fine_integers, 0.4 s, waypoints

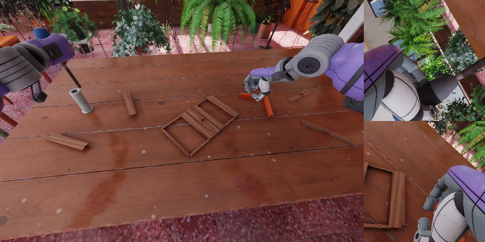R 571 -297 133, 0 0 -100, 98 21 0, 5, tips 17 33 107, 18 61 108, 7 44 74, -10 40 66. L 684 365 277, 73 66 -16, -67 74 2, 31, tips 16 -26 124, 21 -72 125, 4 -72 125, -12 -71 122. Base. Head -5 50. Camera 182 -6 480, 64 -5 -77, -8 -100 0
57148,-29675,13307,19728,24422,26,485,1725,3275,10650,1815,6122,10827,666,4398,7394,-987,4016,6614,68394,36482,27703,-6213,16519,5552,3086,1587,-2584,12396,2087,-7165,12541,368,-7173,12502,-1236,-7139,12194,0,0,0,-840,8727

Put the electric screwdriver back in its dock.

57134,-29687,13336,19727,24419,24,454,1730,3297,10691,1815,6118,10821,663,4400,7405,-988,4033,6562,68810,39066,28443,-5614,15789,5786,1558,1667,-5212,11493,2020,-5547,12103,397,-6456,12292,-1183,-6817,12102,13,-16,0,-859,8724
